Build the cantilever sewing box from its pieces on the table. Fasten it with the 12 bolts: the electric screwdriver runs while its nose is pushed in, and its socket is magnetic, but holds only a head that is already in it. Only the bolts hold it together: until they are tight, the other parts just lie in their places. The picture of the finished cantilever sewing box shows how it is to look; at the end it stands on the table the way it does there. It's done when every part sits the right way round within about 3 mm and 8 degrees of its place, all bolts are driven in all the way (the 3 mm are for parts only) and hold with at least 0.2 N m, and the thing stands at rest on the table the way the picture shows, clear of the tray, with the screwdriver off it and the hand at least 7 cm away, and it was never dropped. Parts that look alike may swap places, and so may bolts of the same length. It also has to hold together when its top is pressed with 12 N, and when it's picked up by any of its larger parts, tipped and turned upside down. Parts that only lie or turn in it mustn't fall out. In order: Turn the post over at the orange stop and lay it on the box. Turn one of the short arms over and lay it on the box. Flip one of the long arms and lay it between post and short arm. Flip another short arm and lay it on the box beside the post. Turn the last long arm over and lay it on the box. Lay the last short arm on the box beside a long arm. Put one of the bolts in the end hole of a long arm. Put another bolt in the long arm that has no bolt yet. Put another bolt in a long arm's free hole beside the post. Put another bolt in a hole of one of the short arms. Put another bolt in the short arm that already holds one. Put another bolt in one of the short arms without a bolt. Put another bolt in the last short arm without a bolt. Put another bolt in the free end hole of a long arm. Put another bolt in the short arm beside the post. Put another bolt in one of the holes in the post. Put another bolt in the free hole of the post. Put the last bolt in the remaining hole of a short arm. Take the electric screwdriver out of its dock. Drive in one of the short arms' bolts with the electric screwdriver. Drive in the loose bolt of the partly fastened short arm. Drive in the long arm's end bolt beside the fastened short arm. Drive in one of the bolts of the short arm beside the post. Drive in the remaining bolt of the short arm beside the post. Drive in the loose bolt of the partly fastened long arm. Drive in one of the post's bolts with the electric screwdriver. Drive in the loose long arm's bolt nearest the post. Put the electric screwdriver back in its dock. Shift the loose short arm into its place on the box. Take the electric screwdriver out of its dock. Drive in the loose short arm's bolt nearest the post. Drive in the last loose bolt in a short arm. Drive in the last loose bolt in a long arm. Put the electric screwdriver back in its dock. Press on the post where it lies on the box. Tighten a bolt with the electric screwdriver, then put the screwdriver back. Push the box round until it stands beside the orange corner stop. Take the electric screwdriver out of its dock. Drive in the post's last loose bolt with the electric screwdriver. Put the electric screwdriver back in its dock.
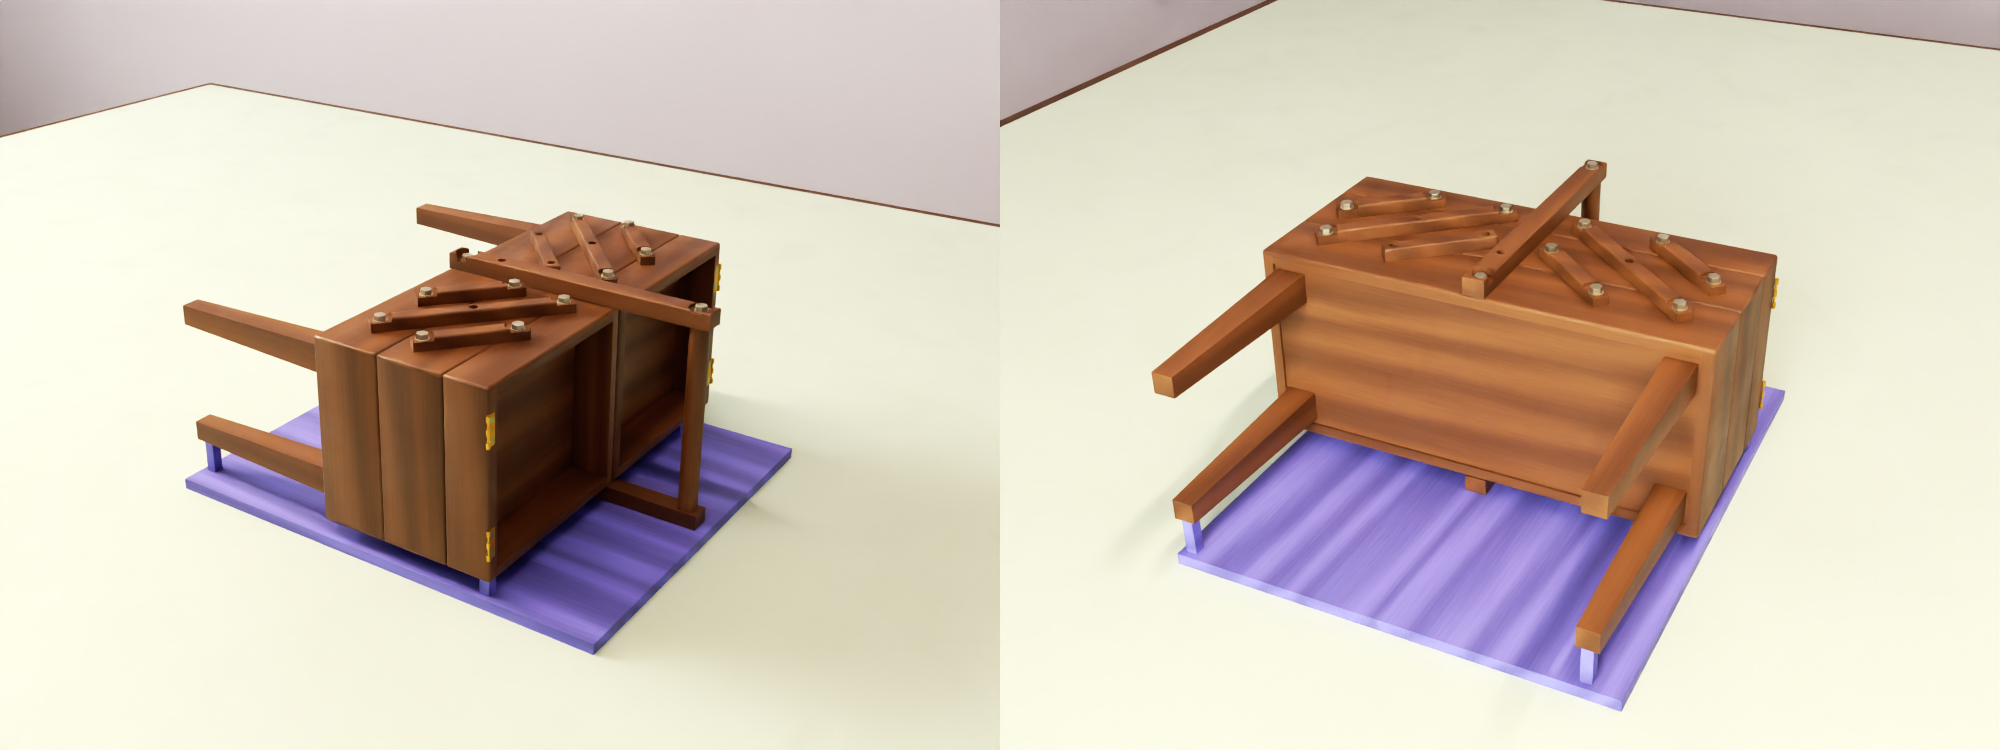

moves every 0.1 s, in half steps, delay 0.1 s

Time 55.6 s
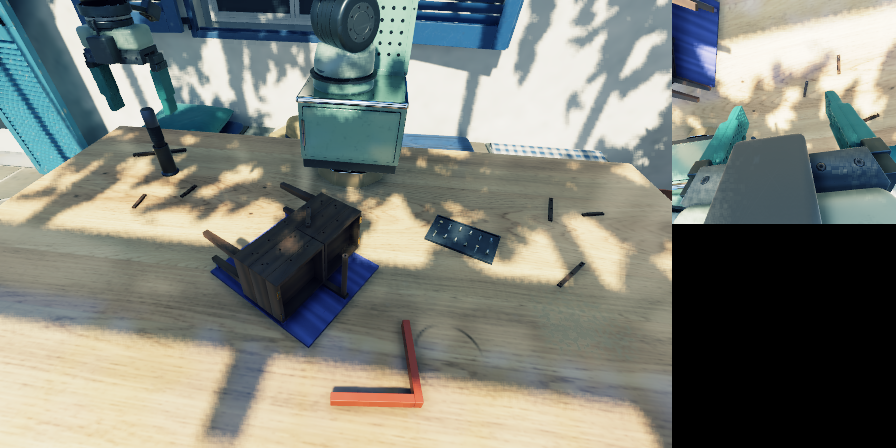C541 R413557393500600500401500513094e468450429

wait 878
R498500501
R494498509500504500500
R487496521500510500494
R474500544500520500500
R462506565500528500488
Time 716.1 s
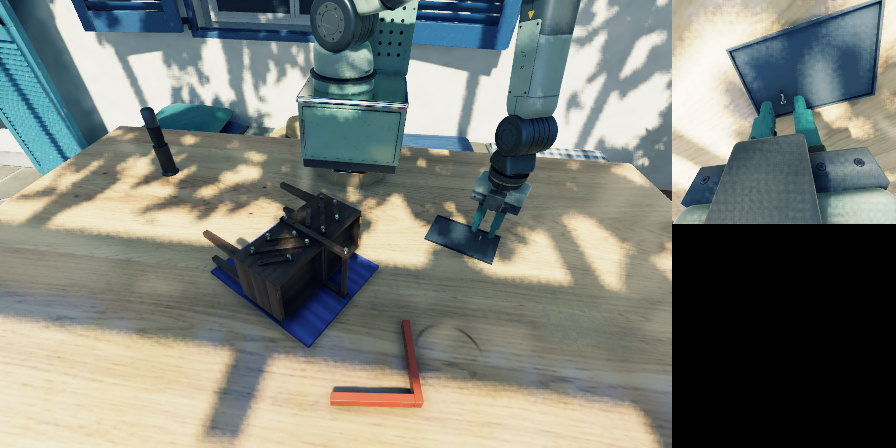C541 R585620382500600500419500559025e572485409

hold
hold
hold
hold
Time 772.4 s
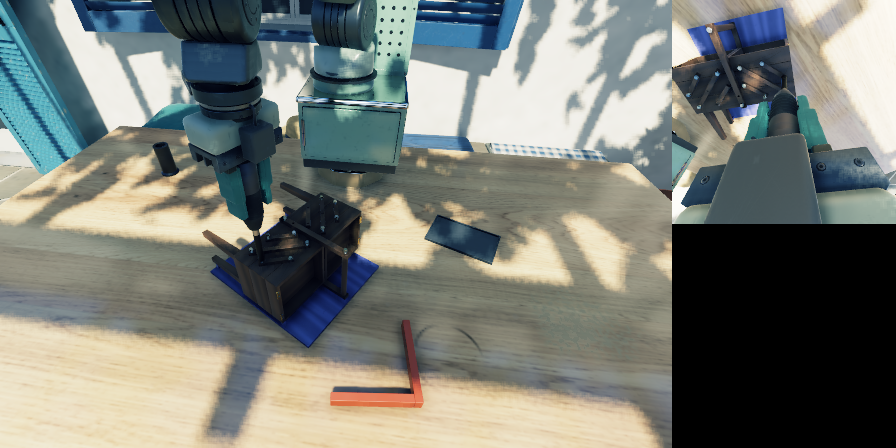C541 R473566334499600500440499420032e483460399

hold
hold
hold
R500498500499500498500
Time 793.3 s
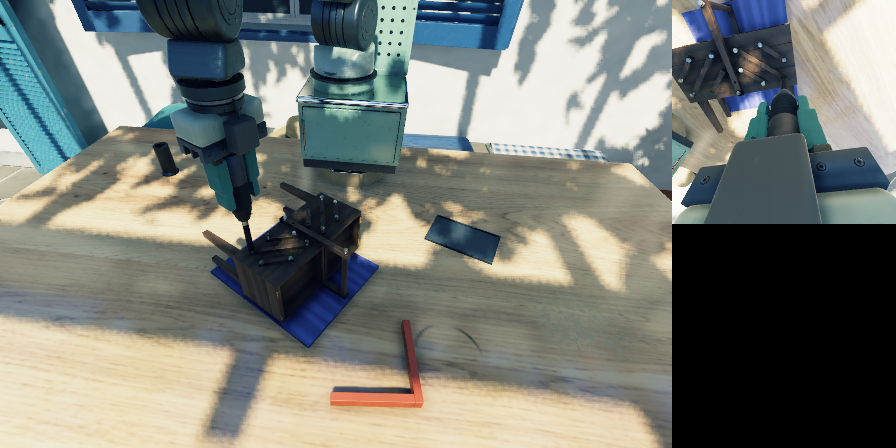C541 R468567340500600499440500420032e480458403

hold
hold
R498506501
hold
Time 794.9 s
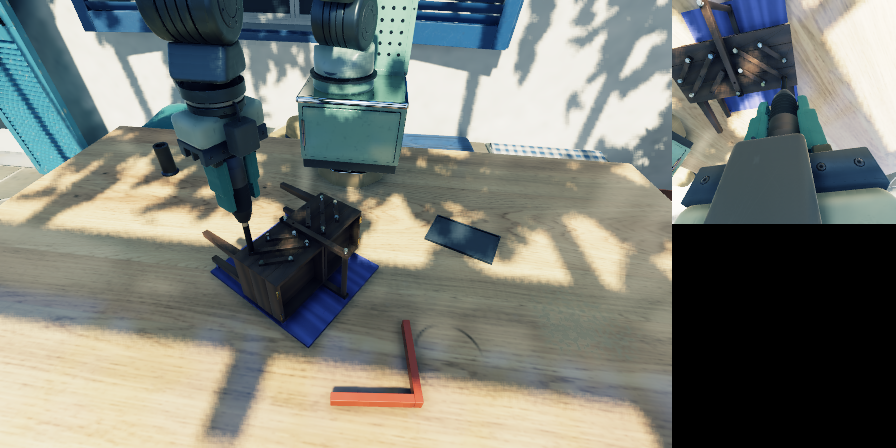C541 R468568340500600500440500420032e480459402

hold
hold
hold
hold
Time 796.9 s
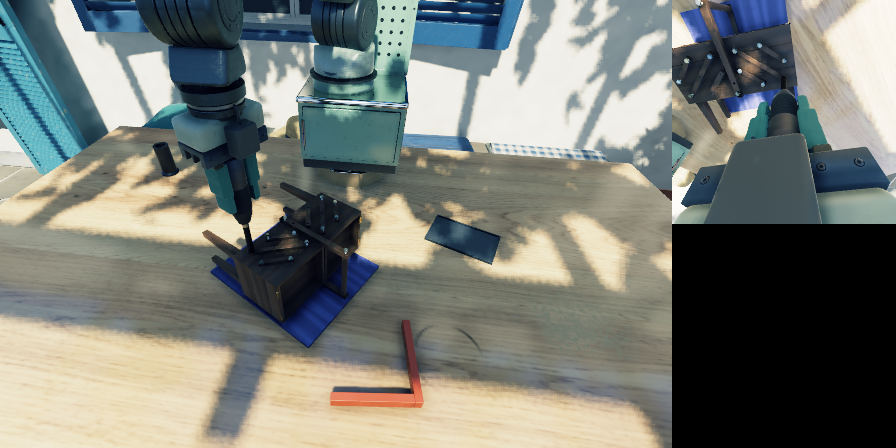C541 R468569340500600500440500420032e480459402

hold
R498508501
hold
hold
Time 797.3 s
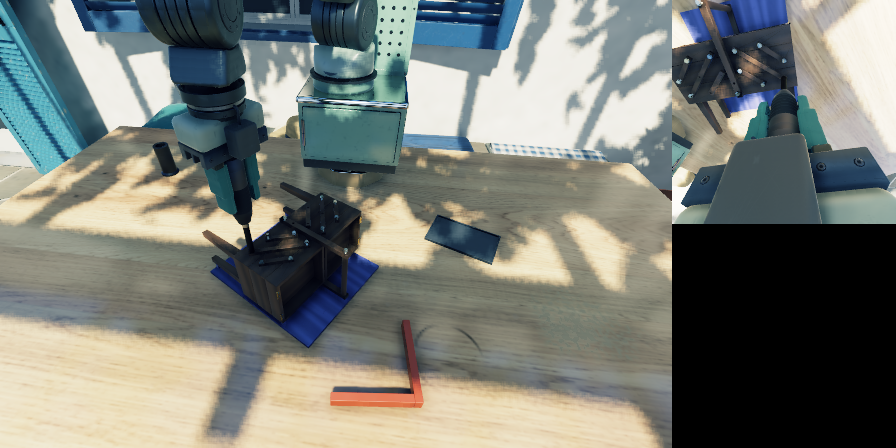C541 R468569340500600500440500420032e480459402

R498510501
hold
R498508501
hold
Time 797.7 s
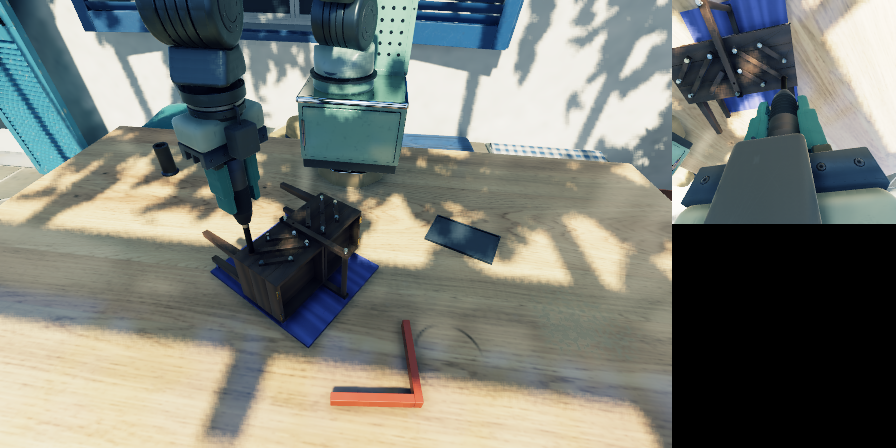C541 R468569340500600500440500420032e480459402

hold
hold
hold
hold
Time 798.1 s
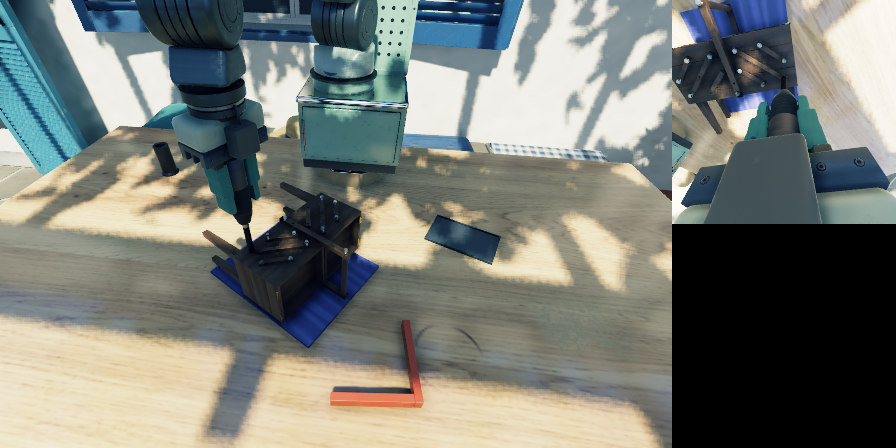C541 R468569340500600500440500420032e480459402

hold
hold
hold
hold
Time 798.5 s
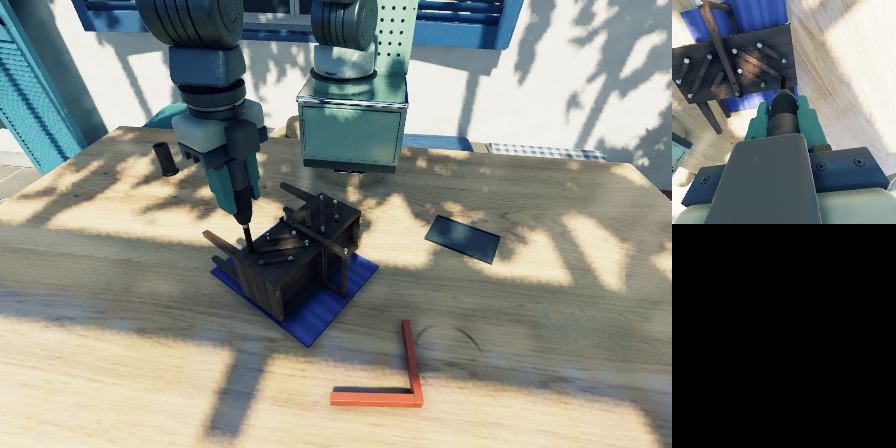C541 R468569340500600500440500420032e480459402

Re492504498
hold
hold
hold
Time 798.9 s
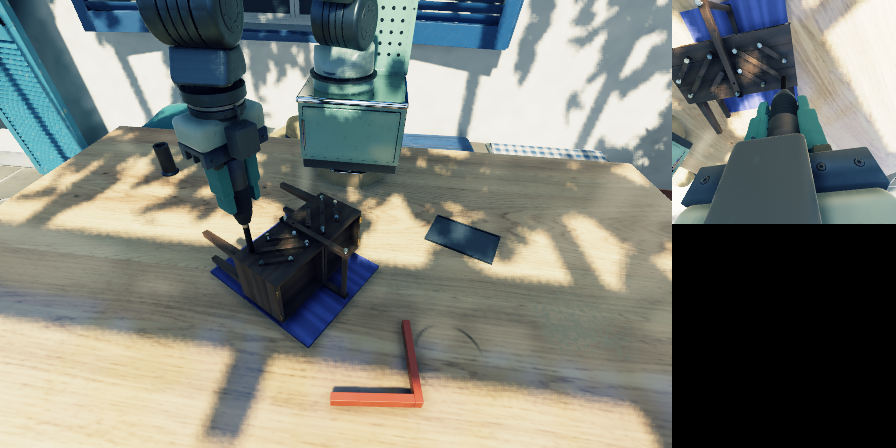C541 R468569340500600500440500420032e479459402

R500494500
R501460502
R502440503
R507450507
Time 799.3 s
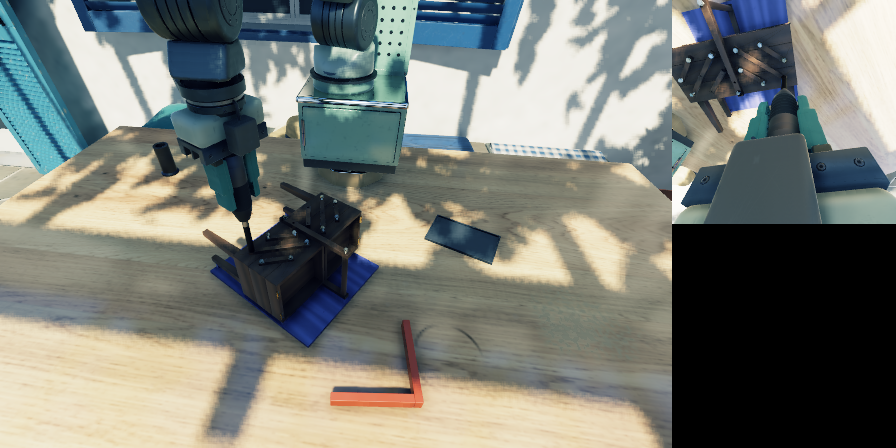C541 R468566340500600500440500420032e479458404

R516478516
R523494528
R526492528
R521492524
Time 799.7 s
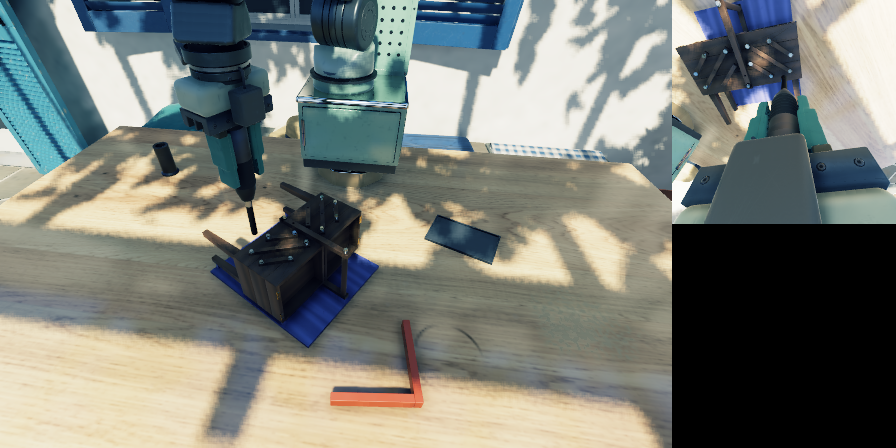C541 R470560343499600500440500420032e482454409

R514496517
R506498508
hold
R500498500
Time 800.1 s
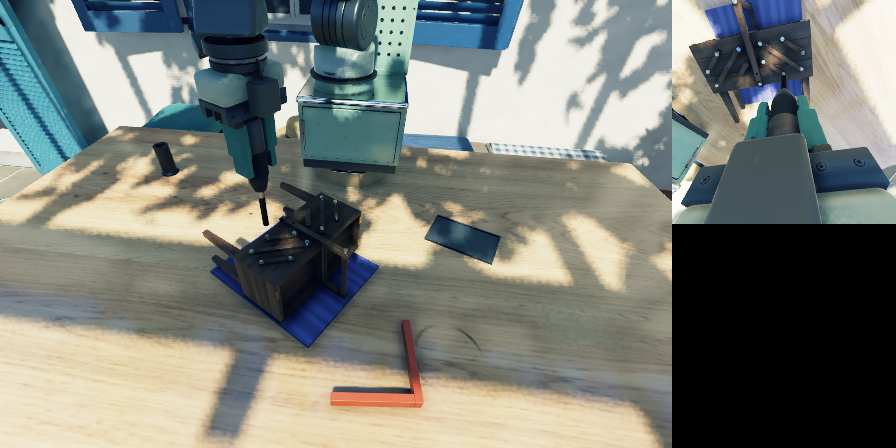C541 R474559347499600500440499420032e484451411

hold
hold
hold
hold
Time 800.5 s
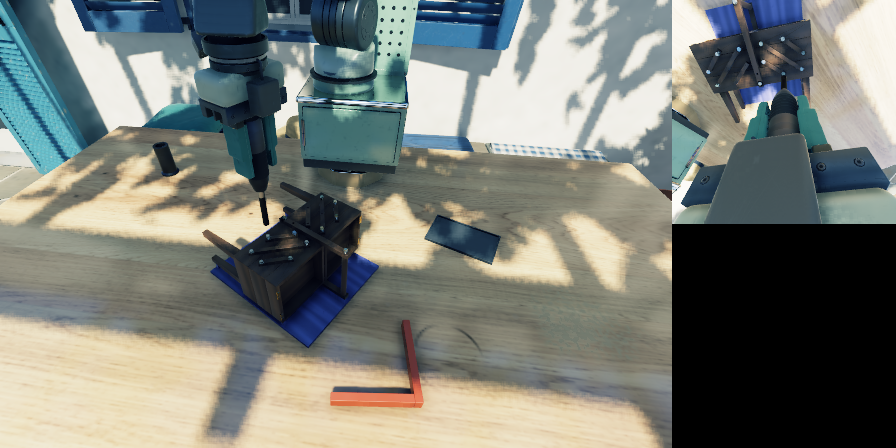C541 R474559347500600500440500420032e484451411

hold
hold
hold
hold
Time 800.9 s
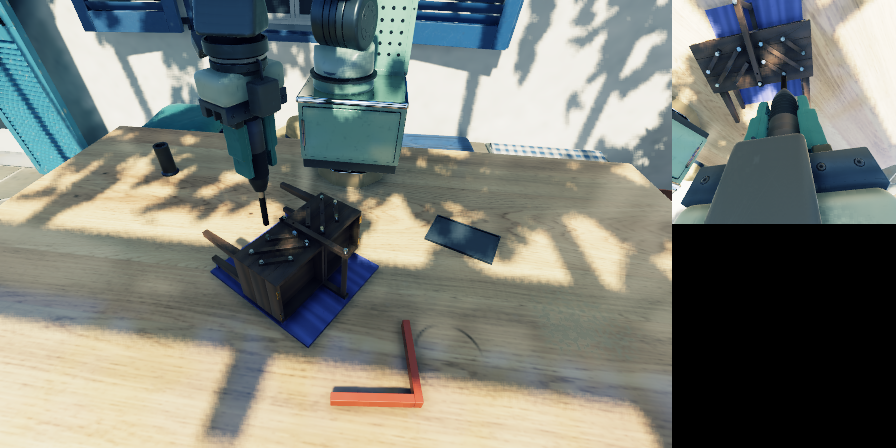C541 R474559347500600500440500420032e484451411

hold
hold
hold
hold
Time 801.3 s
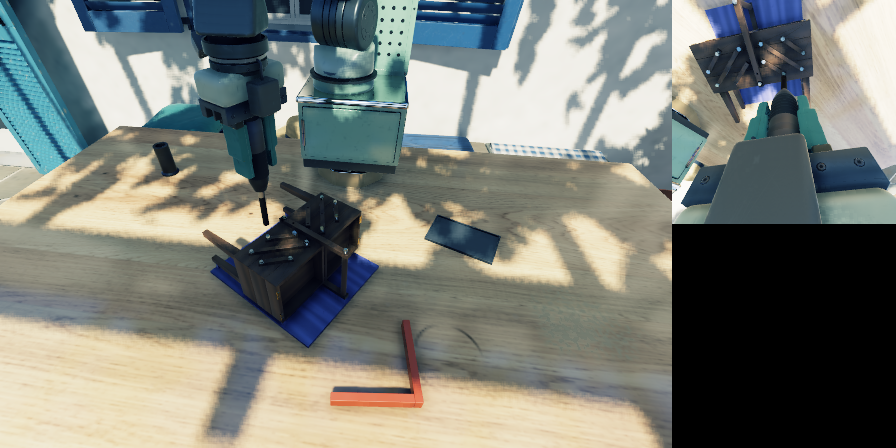C541 R474559347500600500440500420032e484451411

hold
hold
hold
hold
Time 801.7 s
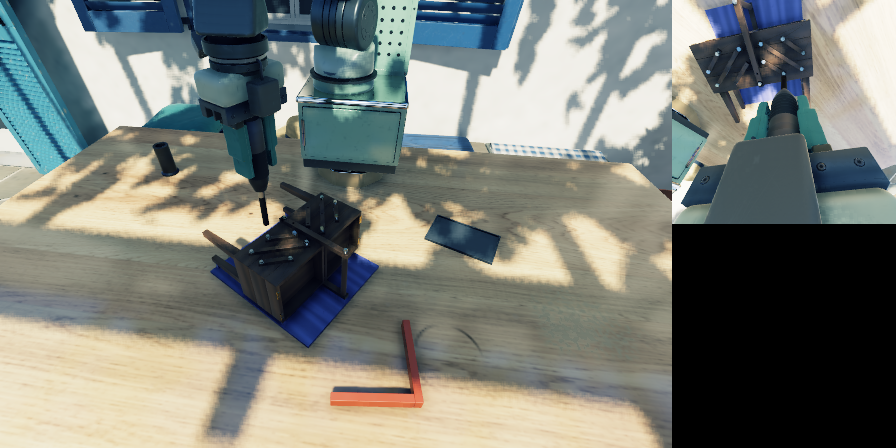C541 R474559347500600500440500420032e484451411

hold
hold
hold
hold
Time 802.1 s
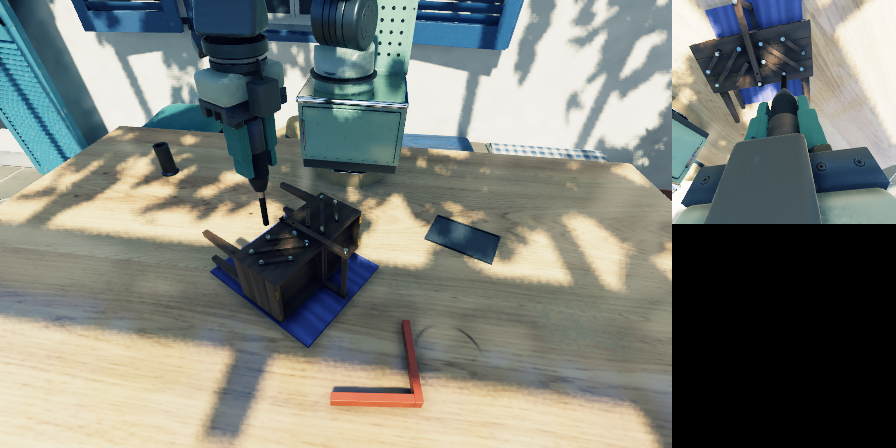C541 R474559347500600500440500420032e484451411

hold
hold
hold
hold
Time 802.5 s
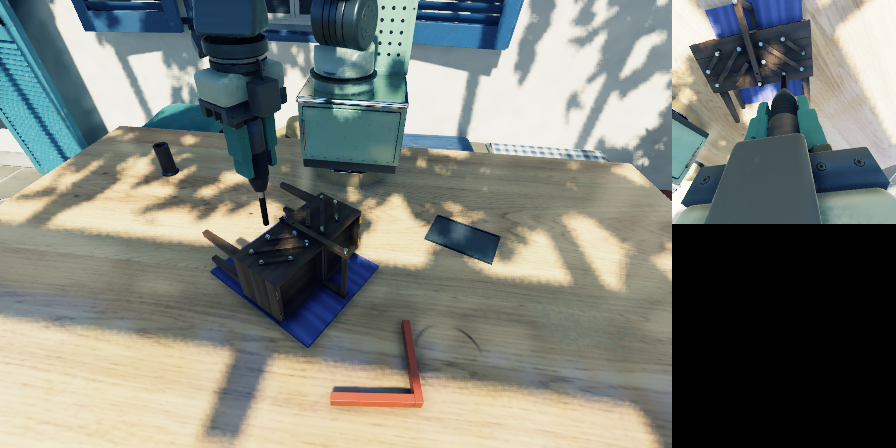C541 R474559347500600500440500420032e484451411

hold
hold
hold
hold
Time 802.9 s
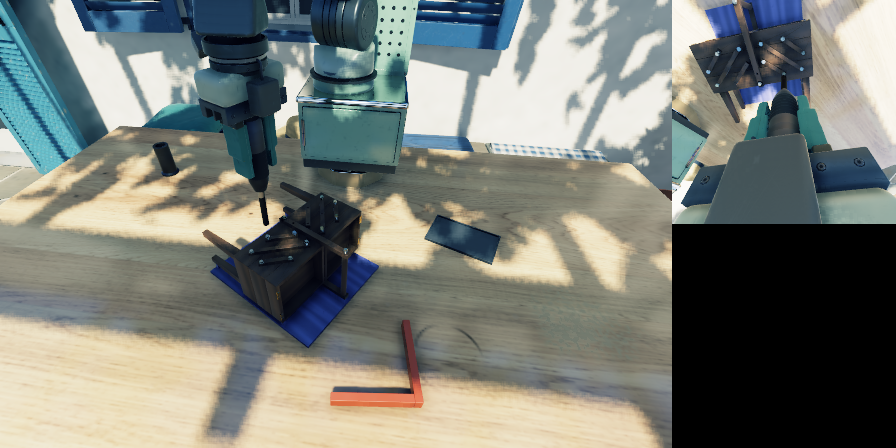C541 R474559347500600500440500420032e484451411

hold
hold
hold
R500500500
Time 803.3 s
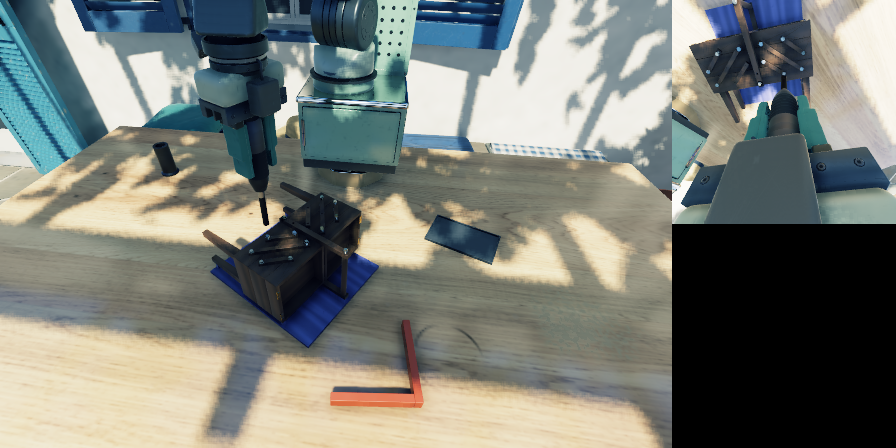C541 R474559347500600500440500420032e484451411

R501506502
R499514503
R498522504
R497526502
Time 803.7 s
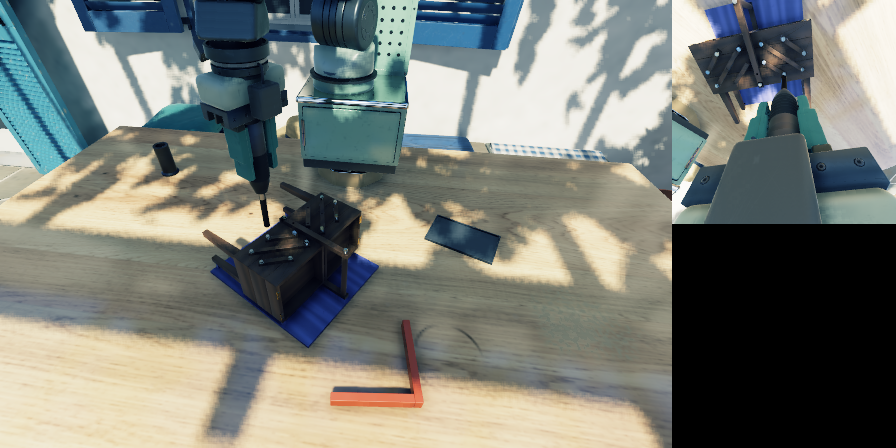C541 R474561347500600500440500420032e484452411

R498522501
R498514501
R500508500
R500504500
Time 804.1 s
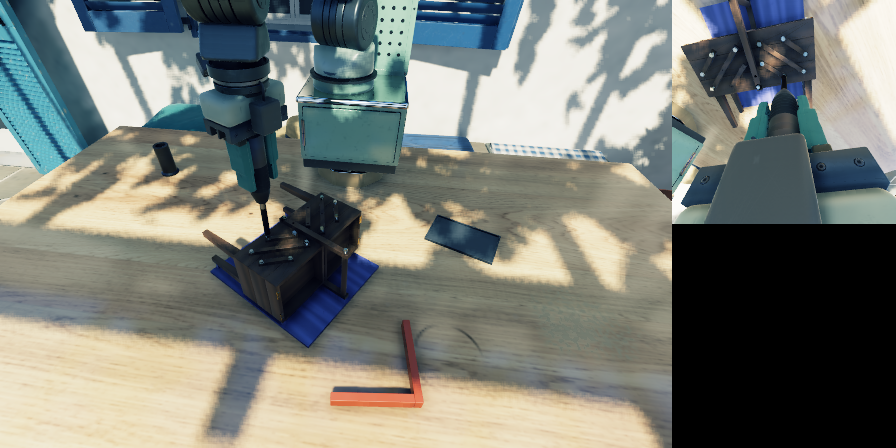C541 R473565348499600500440500420032e483453409

R500502500
hold
hold
hold
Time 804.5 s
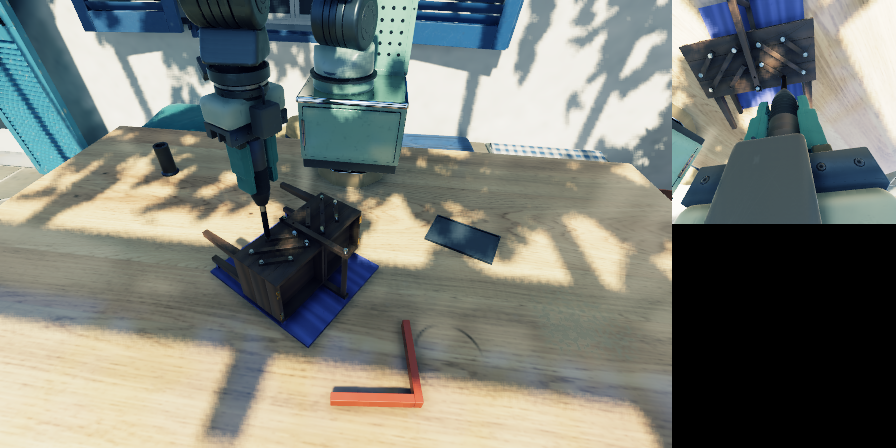C541 R473566347500600500440499420032e483454408

hold
hold
hold
hold
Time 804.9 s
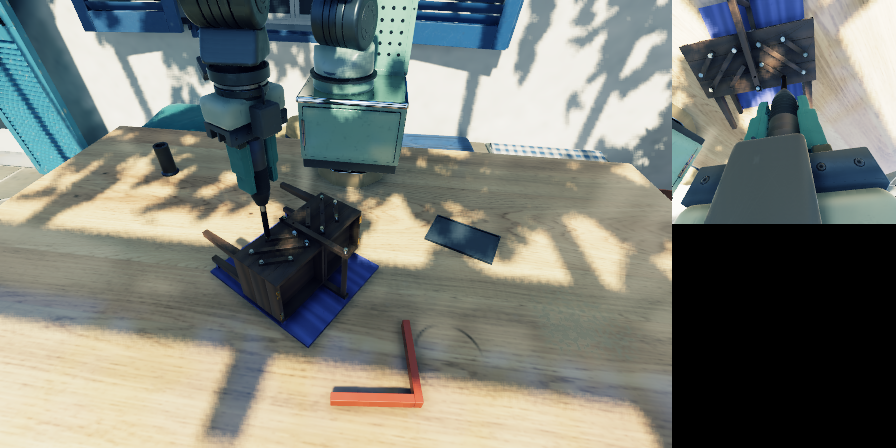C541 R473566348500600500440499420032e483454408

hold
hold
hold
hold
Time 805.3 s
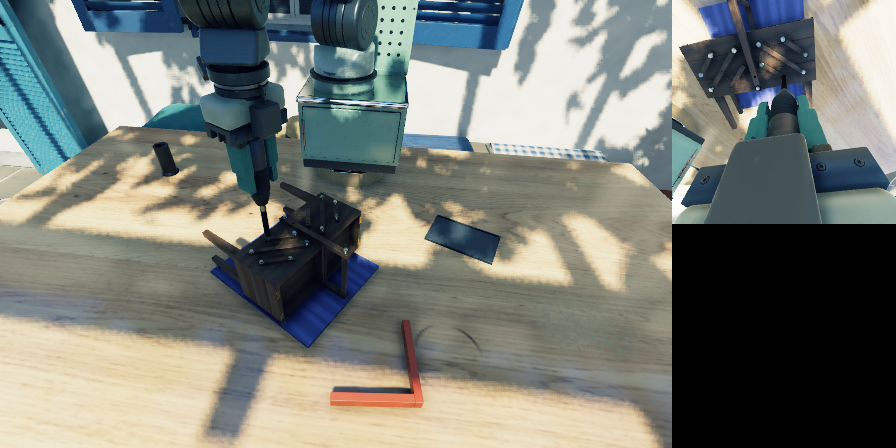C541 R473566348500600500440499420032e483454408

hold
hold
hold
hold
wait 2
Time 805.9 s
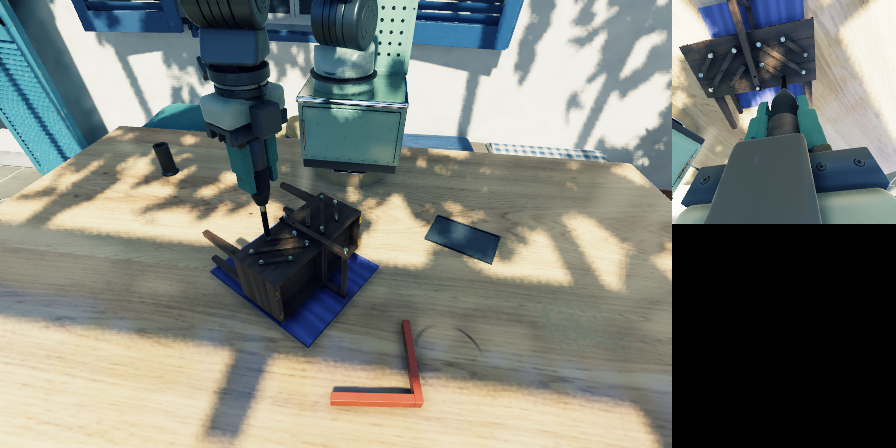C541 R473566348500600500440499420032e483454408

hold
hold
hold
hold
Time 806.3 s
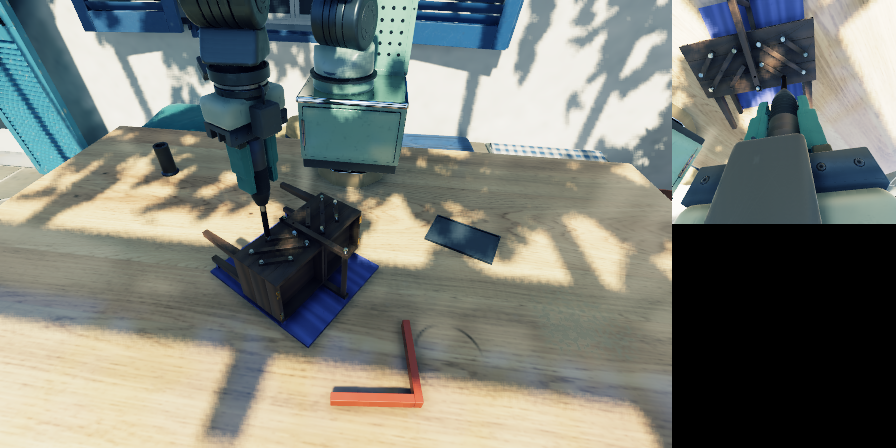C541 R473566348500600500440499420032e483454408

hold
hold
hold
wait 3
R499500503
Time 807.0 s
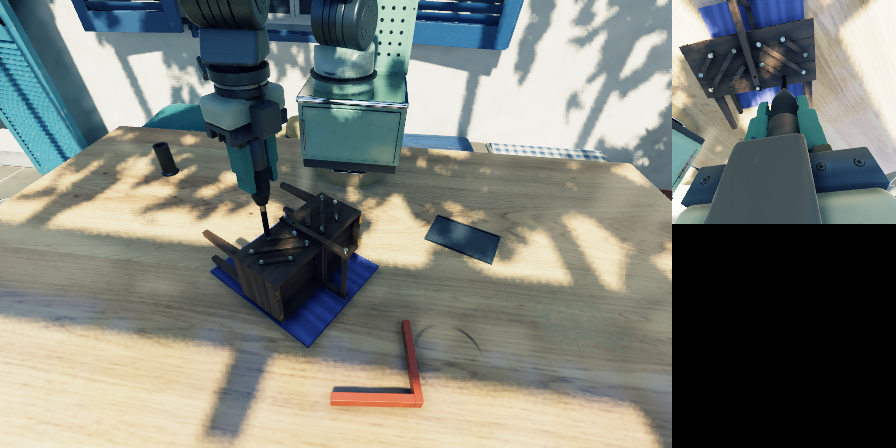C541 R473566348500600500440499420032e483454408

hold
R499500503
R498502501
R498504501
